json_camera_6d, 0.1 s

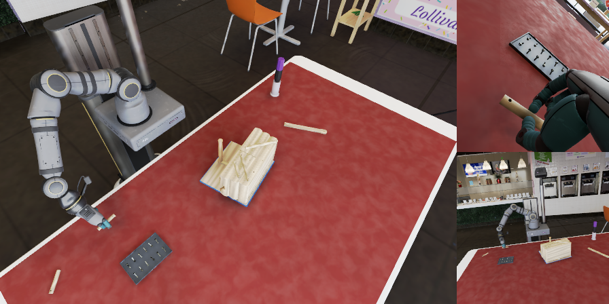R -431 251 947, 8 52 85, 75 53 -39, 1, tips 15 30 90, 16 49 92, 6 37 53. Base. Camera 946, 1 -61 -79
{"arm": {"position": [-0.431, 0.251, 0.947], "rotation": [0.652, -0.675, 0.346, 0.754, 0.527, -0.393], "gripper": 0.001, "thumb": [0.015, 0.030, 0.090], "index": [0.016, 0.049, 0.092], "middle": [0.006, 0.037, 0.053]}, "base": [0.000, 0.000, 0.000]}

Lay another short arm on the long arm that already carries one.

{"arm": {"position": [-0.394, 0.225, 0.928], "rotation": [0.571, -0.728, 0.379, 0.818, 0.467, -0.336], "gripper": 0.000, "thumb": [0.015, 0.035, 0.087], "index": [0.016, 0.044, 0.089], "middle": [0.006, 0.037, 0.053]}, "base": [0.000, 0.000, 0.000]}
